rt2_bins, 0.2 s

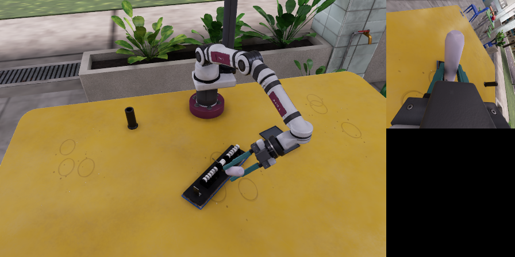R 532 -41 162, 3 -84 -54, -69 -40 59, 29. Camera 1053 -237 860, -73 11 -68, 18 98 -2

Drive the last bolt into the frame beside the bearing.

0 119 118 139 119 97 98 255
